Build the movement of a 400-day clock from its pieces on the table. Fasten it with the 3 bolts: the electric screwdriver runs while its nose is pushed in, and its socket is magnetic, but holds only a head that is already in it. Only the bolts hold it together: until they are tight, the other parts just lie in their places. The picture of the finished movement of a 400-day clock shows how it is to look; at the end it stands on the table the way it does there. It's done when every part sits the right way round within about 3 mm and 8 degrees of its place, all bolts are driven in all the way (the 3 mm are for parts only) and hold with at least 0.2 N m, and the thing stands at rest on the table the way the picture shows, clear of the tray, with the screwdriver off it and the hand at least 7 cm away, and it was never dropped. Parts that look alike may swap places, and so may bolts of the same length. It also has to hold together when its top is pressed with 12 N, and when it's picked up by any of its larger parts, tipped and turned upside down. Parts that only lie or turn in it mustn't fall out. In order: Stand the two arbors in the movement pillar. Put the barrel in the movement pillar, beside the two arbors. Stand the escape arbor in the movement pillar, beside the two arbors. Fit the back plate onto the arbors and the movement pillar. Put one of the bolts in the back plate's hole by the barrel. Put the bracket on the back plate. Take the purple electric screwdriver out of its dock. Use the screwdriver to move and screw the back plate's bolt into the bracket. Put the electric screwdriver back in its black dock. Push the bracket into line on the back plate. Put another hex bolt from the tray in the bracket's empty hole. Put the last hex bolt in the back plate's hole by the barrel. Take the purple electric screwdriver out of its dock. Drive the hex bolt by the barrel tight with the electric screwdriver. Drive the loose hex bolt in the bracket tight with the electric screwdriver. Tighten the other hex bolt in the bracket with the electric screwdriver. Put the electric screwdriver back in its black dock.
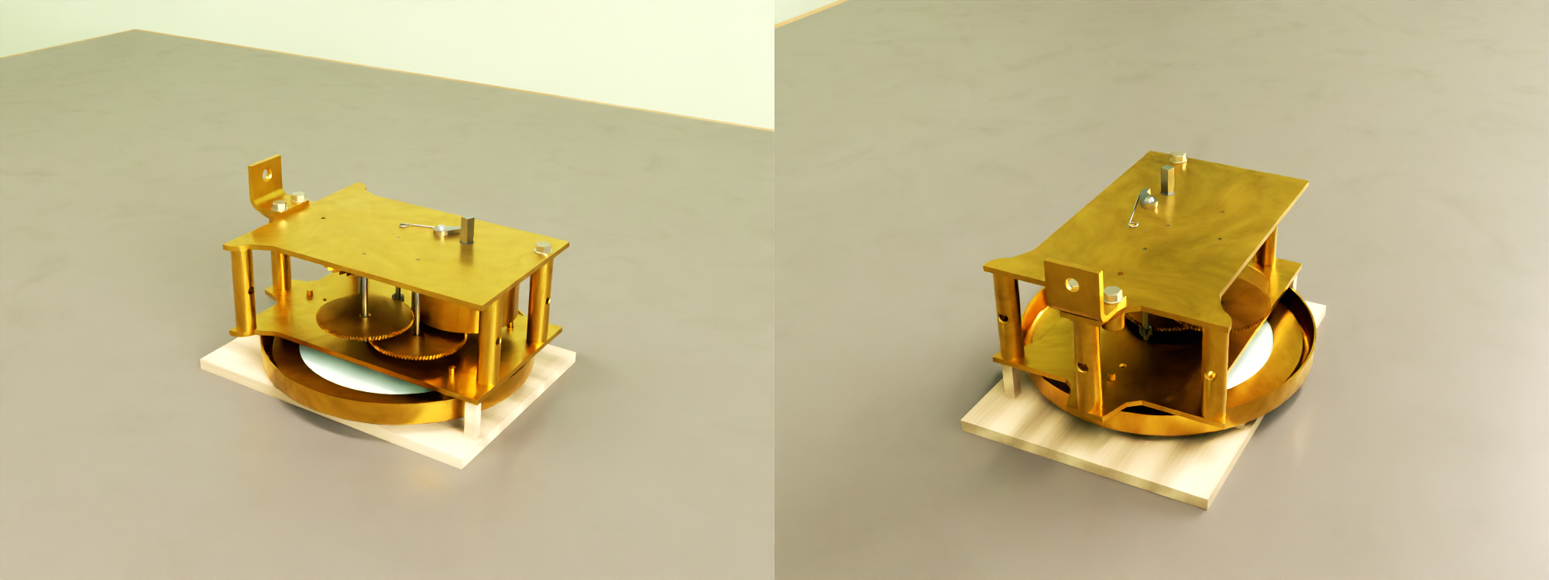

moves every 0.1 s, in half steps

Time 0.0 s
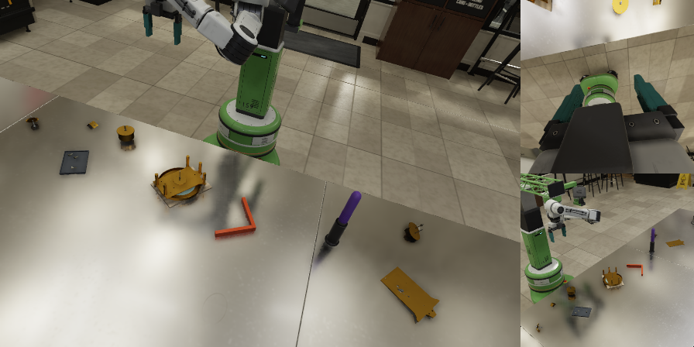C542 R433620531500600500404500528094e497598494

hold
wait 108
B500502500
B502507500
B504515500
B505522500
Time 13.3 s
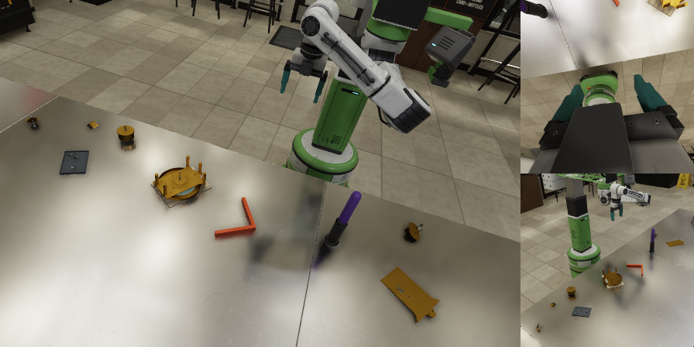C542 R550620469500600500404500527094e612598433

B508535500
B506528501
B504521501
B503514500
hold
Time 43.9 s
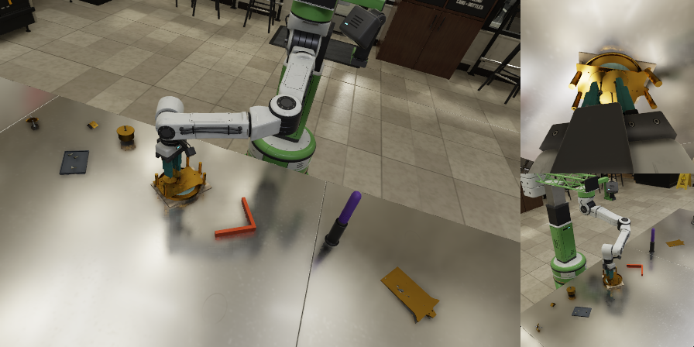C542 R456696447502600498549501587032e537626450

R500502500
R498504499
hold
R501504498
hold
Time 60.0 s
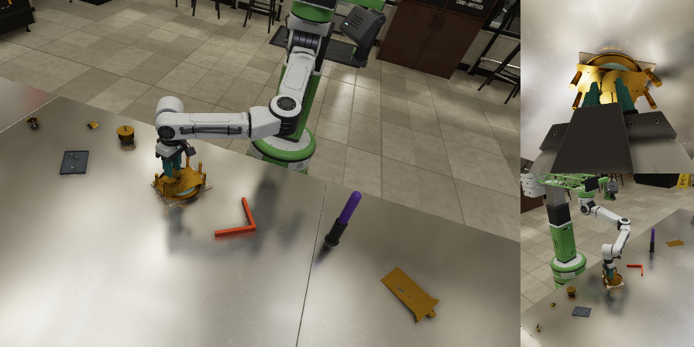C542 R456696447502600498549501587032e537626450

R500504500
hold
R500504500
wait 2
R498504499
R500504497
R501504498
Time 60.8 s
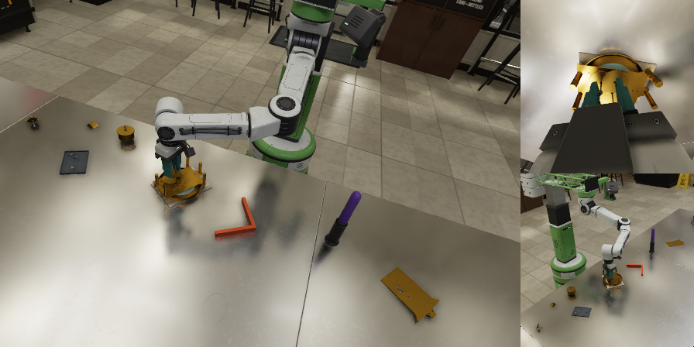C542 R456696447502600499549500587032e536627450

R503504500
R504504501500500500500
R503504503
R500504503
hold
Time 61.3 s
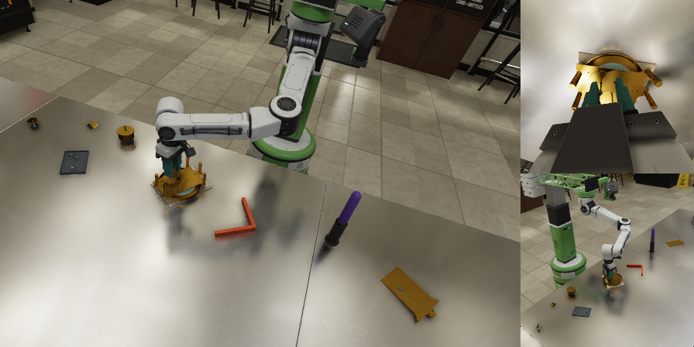C542 R456696447502600498549500587032e537627450

R499504502
R500506500
Re500496500
hold
hold
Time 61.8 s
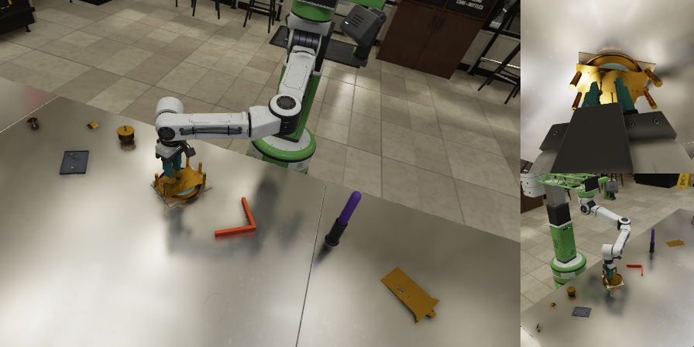C542 R456696447502600499549500587032e536626450

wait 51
R500504500
R500500500
R500498500
R502496501
hold
R500500500
hold
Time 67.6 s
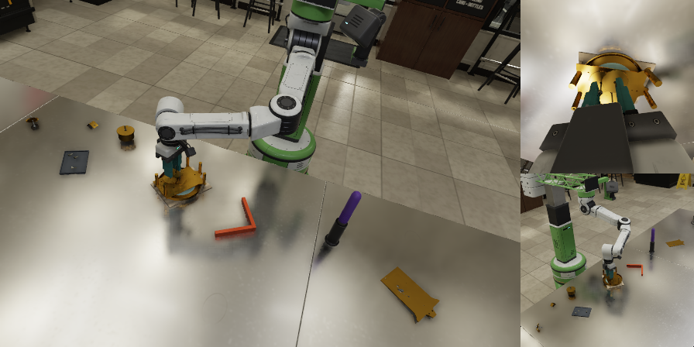C542 R456696447502600499549500587032e537626450

R500502500
R501502498
hold
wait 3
R502502501
hold
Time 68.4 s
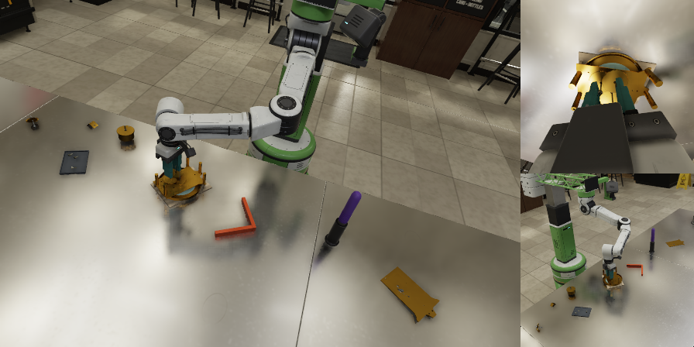C542 R457696447502600499549500587032e537626450

R500502503
R499502502
R497502500
R498504499
hold
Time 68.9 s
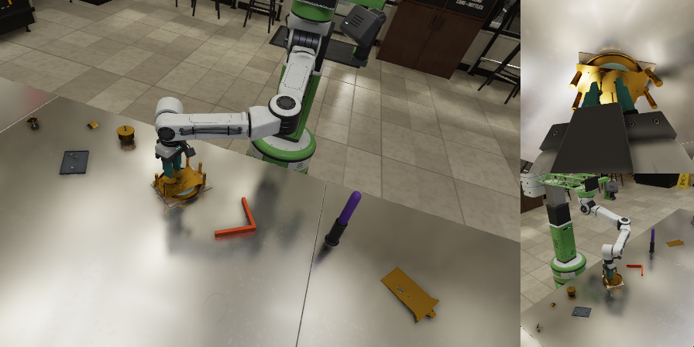C542 R456696447502600499549500587032e536626450

R501504498
hold
R502504501
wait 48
R500502500
R500500500
R502498501
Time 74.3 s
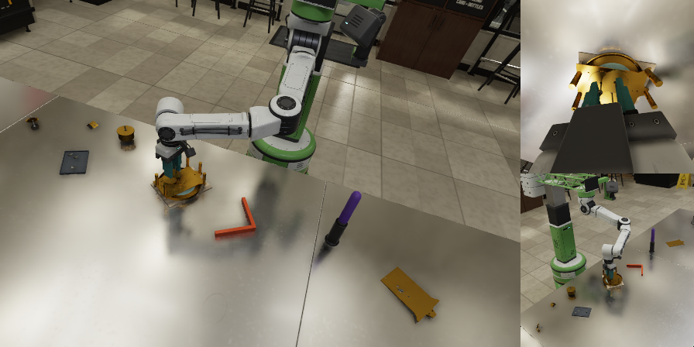C542 R456696447502600499549500587032e537626450

R502496501
hold
hold
R500500500
R499502502
R499504502
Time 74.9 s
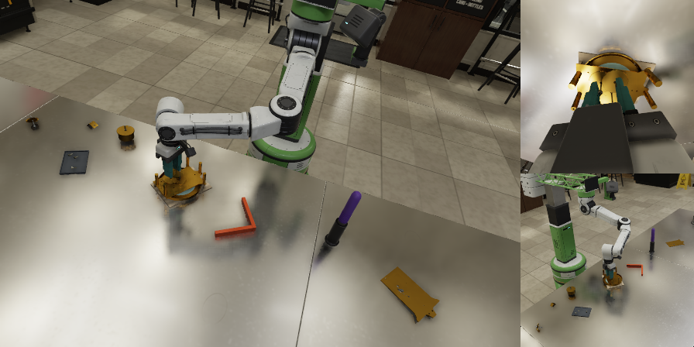C542 R457696447502600499549500587032e537626450

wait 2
R499502502
hold
R497502500
R498502499
R500498497
hold
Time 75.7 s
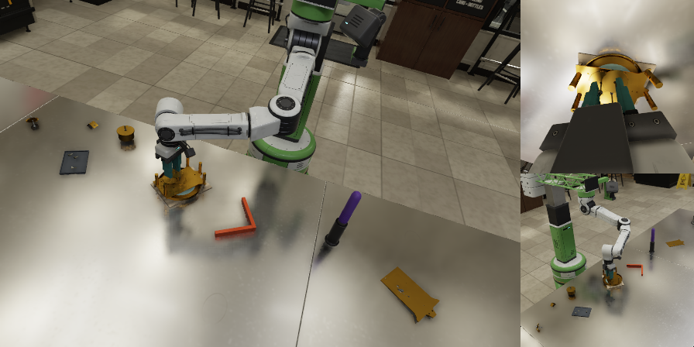C542 R456696448502600499548500587032e536626451

R503500497
R503500500
hold
hold
R500498500
hold
hold
R500500500
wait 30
R500498500500500500514
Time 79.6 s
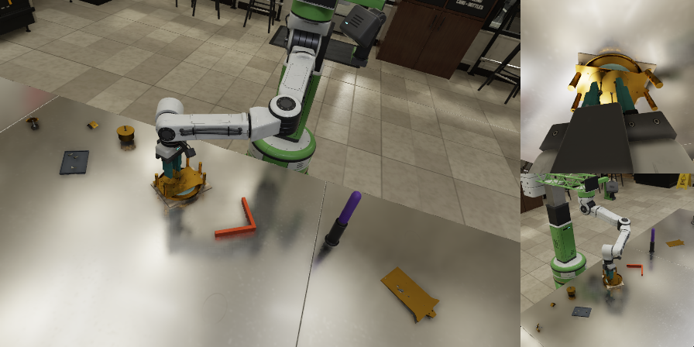C542 R456697448502600499549500587032e537627450

R500498500500500500508
hold
hold
R500500500
hold
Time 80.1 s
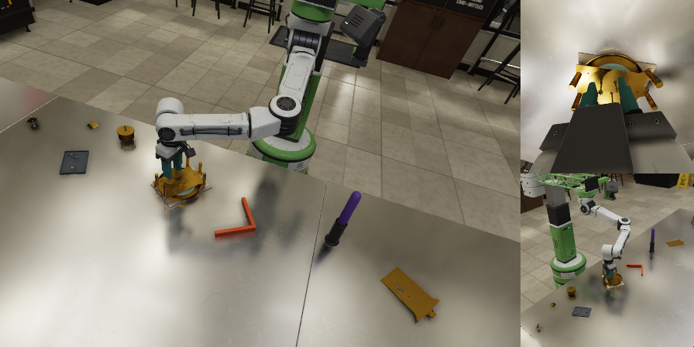C542 R456697447502600499549500587040e537627450

hold
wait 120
R500494500
R500482500
R499466502
R497448503
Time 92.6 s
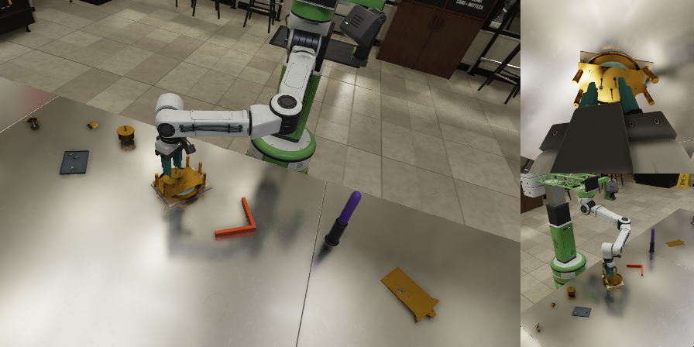C542 R456692448502600499549500587040e537625450

R487446512500506500480e488466495
R461462537500518500500
R437482559500530500500
R425490570501536498500
R421492572500538500500e417492527
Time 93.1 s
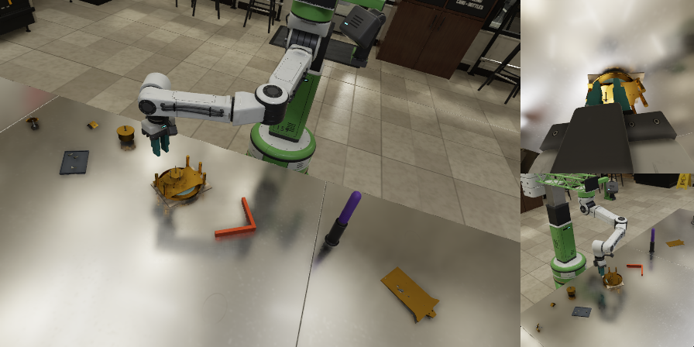C542 R443684460502600499567500574020e525620452

R418492575502538501500
R420492573502538501500
R420490573500538500500
R420492576499536502500e416488550
R418490578499536502500
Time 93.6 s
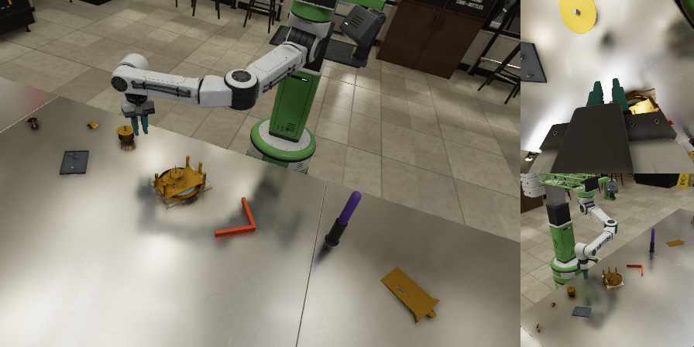C542 R421682480501600498588500548020e503618463

R420492576502538501500
R423494576502538501500
R431496570500534500500
R442502556499526502500
R459510539499518502500
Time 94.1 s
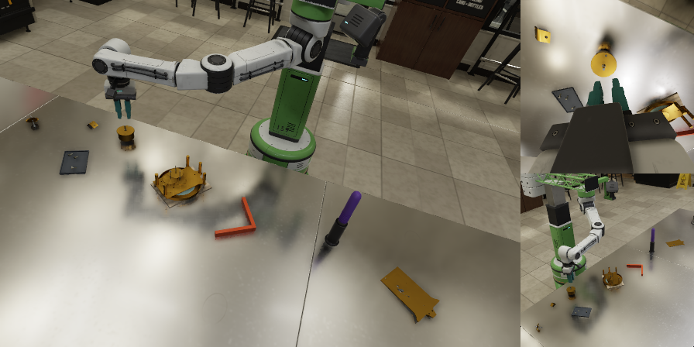C542 R403682497501600498598500520020e484617480

R480518520
R495520509500504500500
hold
hold
hold
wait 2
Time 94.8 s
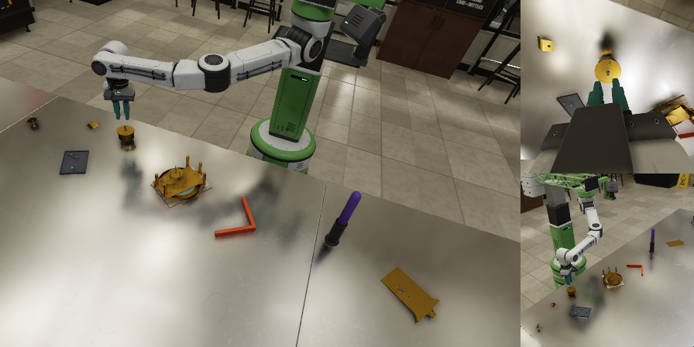C542 R402685499501600498599500517020e482619483

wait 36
R500502500
R503510500
R503520500502502501500e504506495
R503532500
R503538500502504501500
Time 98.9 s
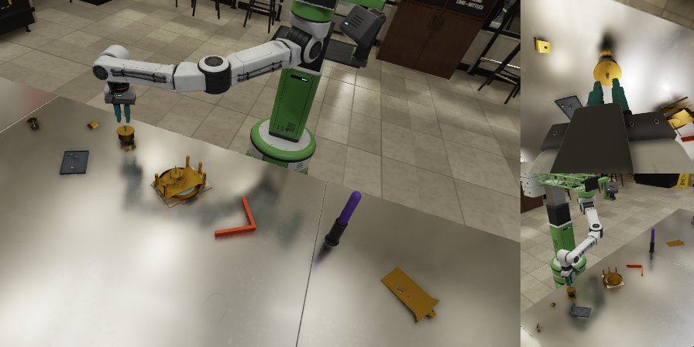C542 R402689499500600499599500516020e482621483

R503534500
R501526498
R498518499
R500514500
R500508500
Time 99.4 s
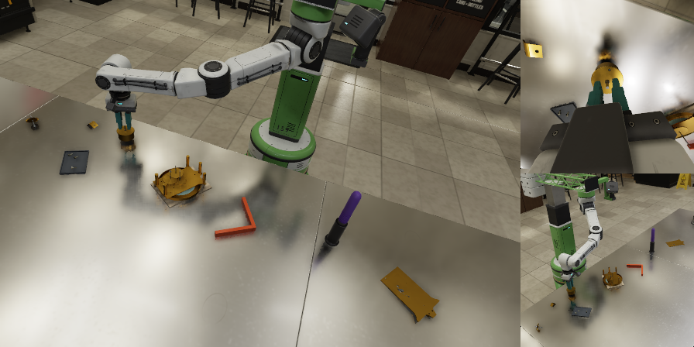C542 R403696499500600500599500515020e483625484

hold
hold
R500498500500500500480
hold
hold
hold
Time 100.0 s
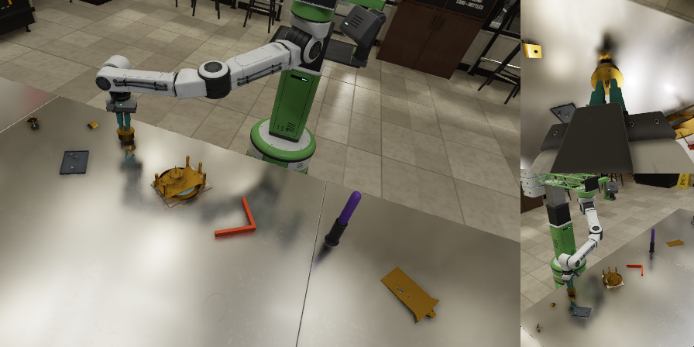C542 R403696499500600499599500515008e483625484

hold
hold
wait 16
R500496500
R500486500
R503472500
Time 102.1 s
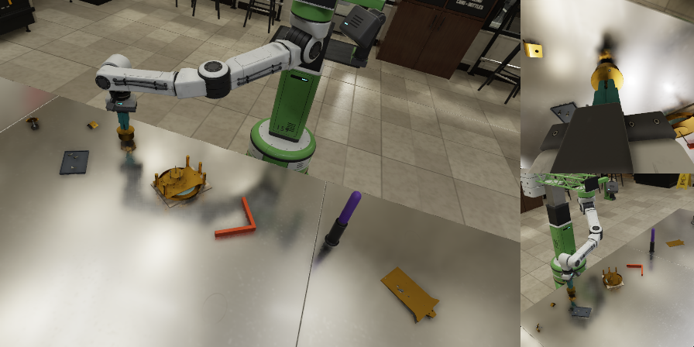C542 R403695499500600499599500515004e483625484

R509456492
R520448480500496500500
R538448459500492500500e537470450
R553456440500492500500
R568464429500490500500
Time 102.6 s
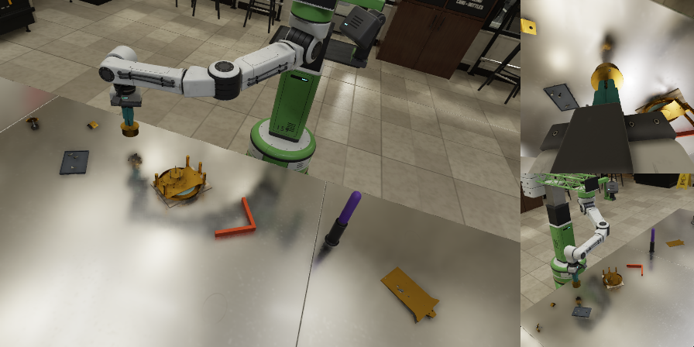C542 R412683489499600499598501519004e490619473

R573470426500488500500
R575478424500488500500e575486443
R572482425501490498500
R571482426500490500500
R571484426498488499500
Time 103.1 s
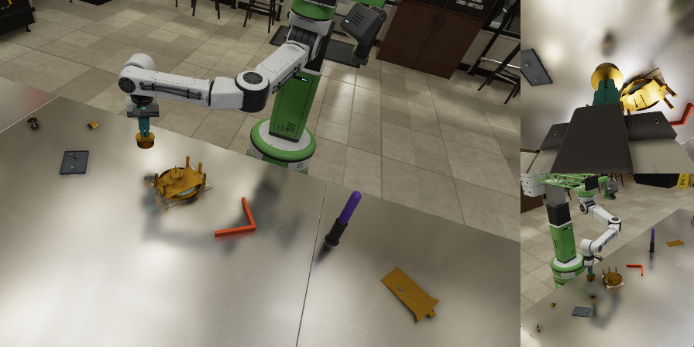C542 R429678471499600499596501528004e511616458

R570480423498488499500e574486463
R570480423501488498500
R572482422500488500500
R571482426500490500500
R568486429500490500500e566488480
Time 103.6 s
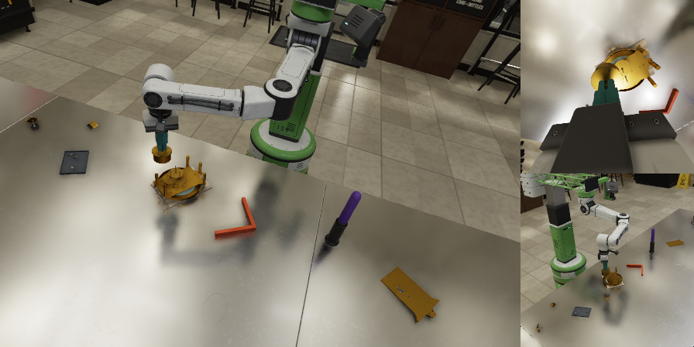C542 R449673449499600499592501539004e530614450

R563486432500490500500
R553492440498492499500
R540498453500492500500
R523512473
R510516488
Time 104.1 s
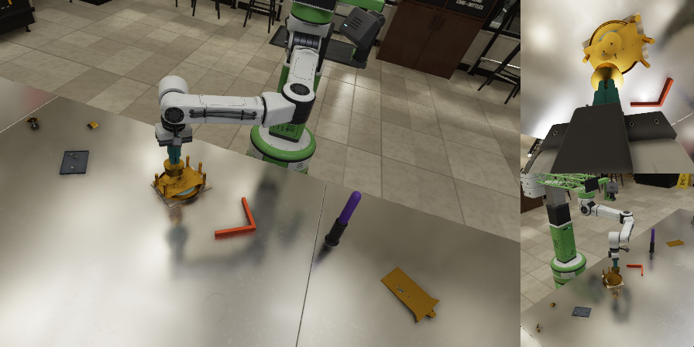C542 R460674437499600499589501545004e542614447

R503512500
hold
hold
hold
hold
hold
hold
R500498500
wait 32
R501504498502500501500
R503518497503500505500
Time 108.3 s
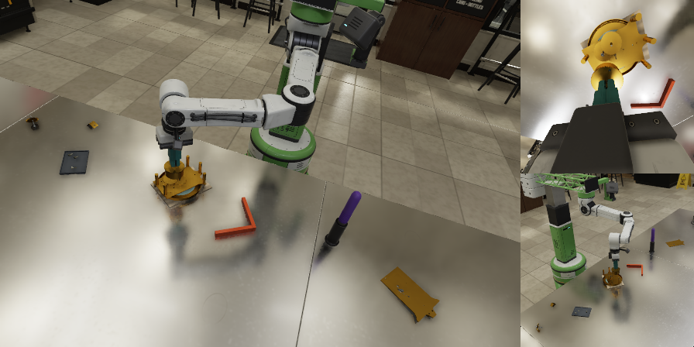C542 R460676436499600499589502545004e542615447

R502532494503500505500
R501542496
R498542499
R499538502
R499528502
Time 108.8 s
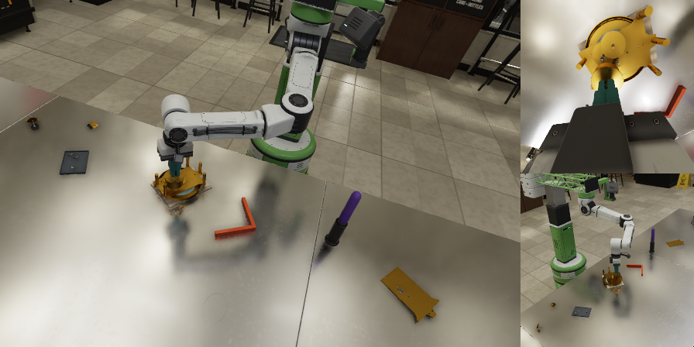C542 R460686436497600500589503545004e543622448

R497520503
R497512503
R499506502
R500502500
R502502501
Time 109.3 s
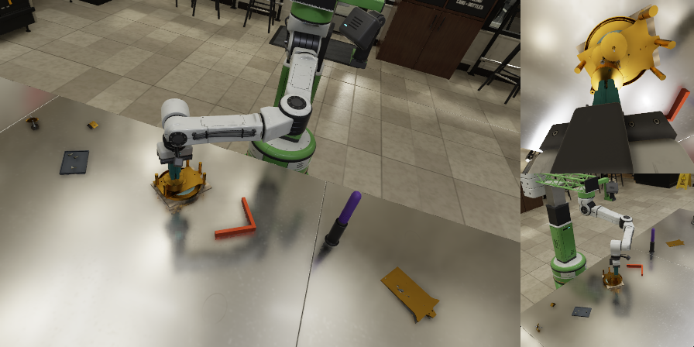C542 R460689436497600501589503545004e543624449

R500502500
hold
hold
hold
R503502500
hold
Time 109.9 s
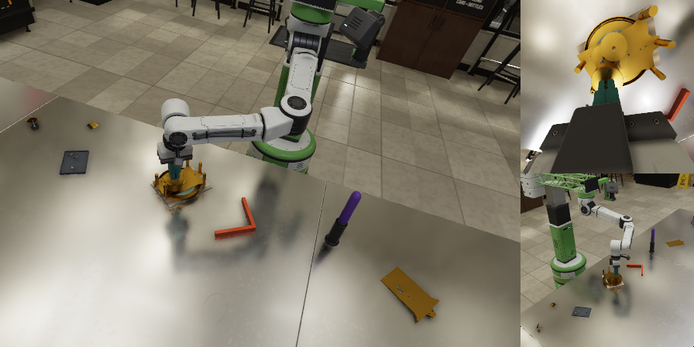C542 R460689436496600501589503545004e543624449

hold
R503502503500500500500
R500502503
hold
R496502502
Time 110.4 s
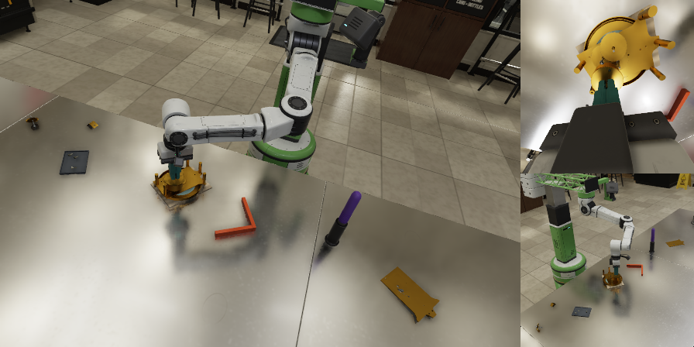C542 R460689436496600500589503545004e543624449

R497502500
R498502499
R500502497
Re501496498
R504504498
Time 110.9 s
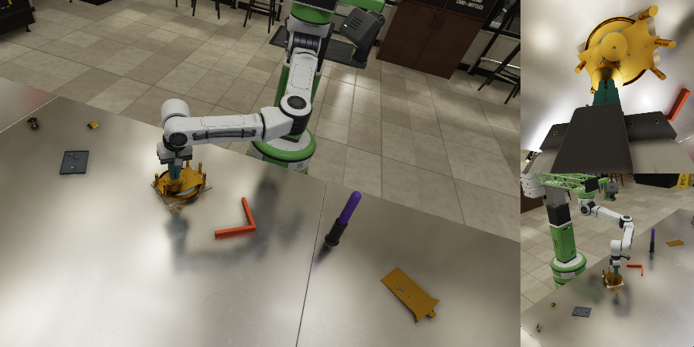C542 R460689436496600501589503545004e543624448

R503504500
R502504501
R499504502500500497500
R497504503497500495500
R497504503497500495500
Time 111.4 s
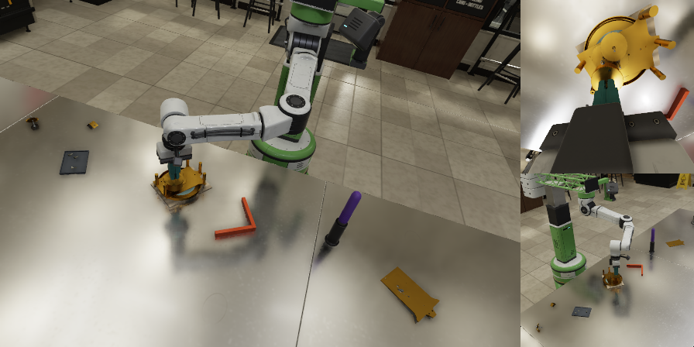C542 R460689436498600500589502545004e542623448

hold
R499504502
hold
hold
hold
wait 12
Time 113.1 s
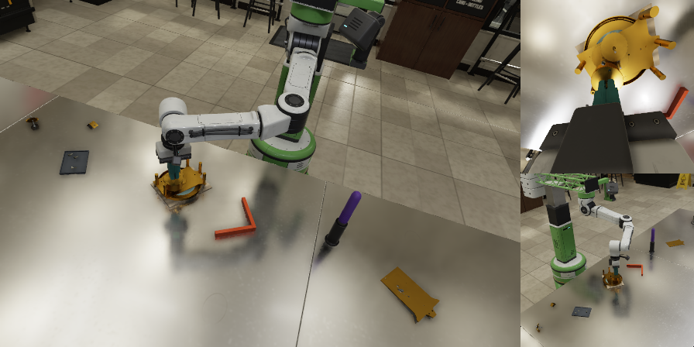C542 R459689436499600499589501545004e541623448

hold
hold
hold
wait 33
R502502501502500501500
R503500500502500504500
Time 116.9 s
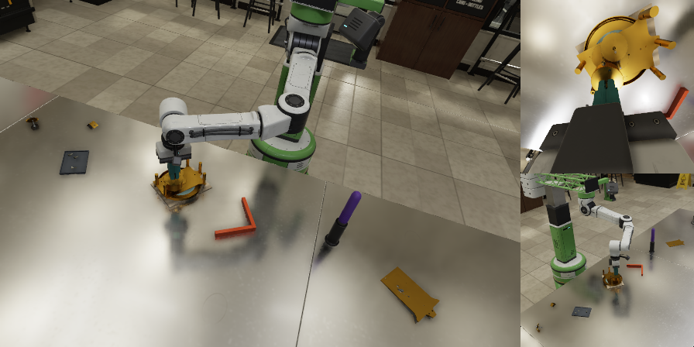C542 R460689436498600499589502545004e541623448

R503496500503500505500
R502494501
hold
R500498500
R500502500
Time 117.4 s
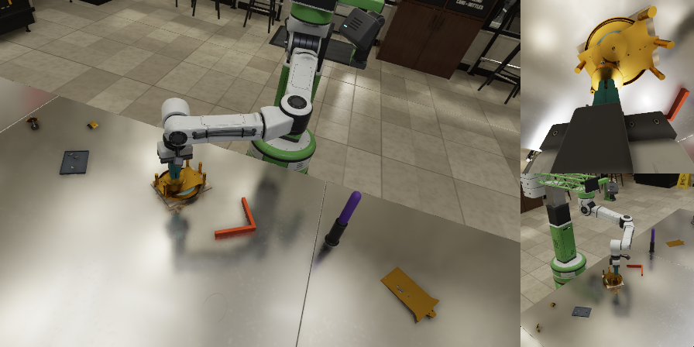C542 R460689436497600501589503545004e543623448

hold
R500502500
hold
R502502501
hold
R500502503
R499502502
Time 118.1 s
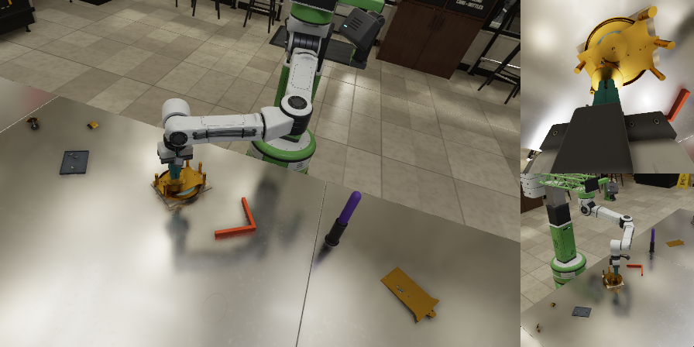C542 R460689436496600500589503545004e543624448

hold
R498502499
R497502497
R498502496
R501502498
